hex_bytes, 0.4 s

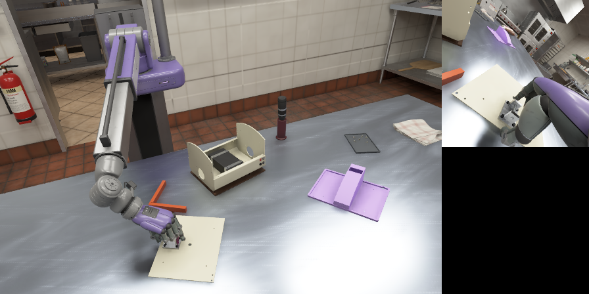R -190 681 598, 17 99 -4, 98 -17 -14, 37, tips 15 8 122, 15 84 123, 6 37 86, -8 32 79, -18 32 70. Base. Camera 711, -3 53 84, 100 6 0

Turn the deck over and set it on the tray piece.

800800800800800800B3E7FF8148018027B6801800800800800800800800800800800800800
